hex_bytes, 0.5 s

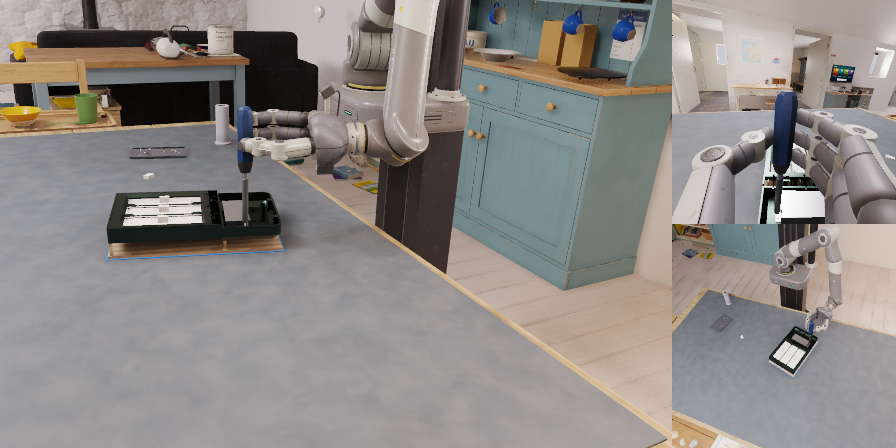R -140 287 1090, -98 2 -17, -17 -2 98, 21, tips 0 -23 175, 30 22 177, 0 21 177, -30 20 178. Base. Camera 490, 2 37 93, 100 -5 0

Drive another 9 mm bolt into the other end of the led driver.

79F80B7F7800800800F5C800800800800800800800800800800800800800800800
